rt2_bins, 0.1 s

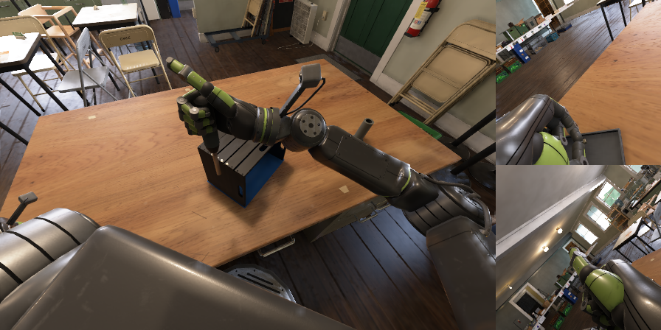R 246 212 430, -83 55 9, 56 81 16, 0, tips 64 95 80, 22 34 62, 5 32 58, -11 29 54, -28 42 70. L 27 720 22, 17 19 -97, 14 -98 -17, 0, tips 17 -39 106, 19 -51 108, 6 -44 68, -10 -42 60, -21 -40 55. Base. Camera 89 28 608, 56 20 -80, 35 -94 0

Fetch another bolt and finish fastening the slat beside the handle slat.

0 128 128 128 128 128 128 255 128 128 128 128 128 128 128 128 128 128 128 128 128 128 128 128 128 131 128 128 128 254 128 128 128 128 128 128 128 128 128 128 128 128 128 128 128 128 128 128
